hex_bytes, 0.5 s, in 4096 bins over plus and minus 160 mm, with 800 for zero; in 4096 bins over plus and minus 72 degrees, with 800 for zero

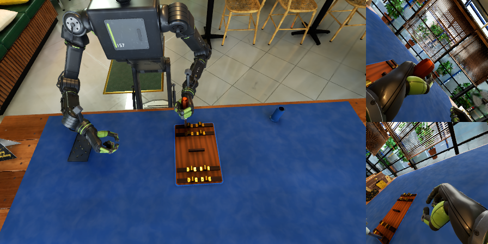R -287 698 339, 90 42 11, 12 0 -99, 2, tips 17 34 107, 18 59 108, 7 43 75, -10 40 66, -21 39 60. L -56 645 445, -75 -3 -66, -66 10 74, 0, tips 35 -63 103, 20 -37 69, 6 -36 69, -9 -32 65, -21 -30 62. Base. Camera 824, -2 85 53, 100 2 0

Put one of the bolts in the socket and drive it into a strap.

800800800800800800FB280080080080080080080080080080080080080080080080080280F800800800FFF800800800800800800800800800800800800800800800800800800
